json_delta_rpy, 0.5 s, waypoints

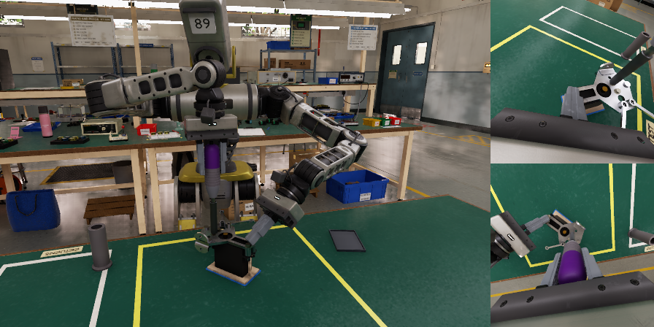R 467 -16 1019, 0 0 -100, 17 -98 0, 36. L 521 69 865, 35 -72 -60, -90 -44 0, 0. Base. Camera 1174 -16 1234, -95 10 -28, 11 99 -1

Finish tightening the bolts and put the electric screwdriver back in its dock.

{"right": {"position": {"x": 0.4, "y": 0.0, "z": -6.5}, "rotation": {"roll": 0.0, "pitch": 0.1, "yaw": 0.0}, "grip": 0.24}, "left": {"position": {"x": -1.2, "y": 0.4, "z": -9.8}, "rotation": {"roll": 0.9, "pitch": 0.8, "yaw": -0.2}}}
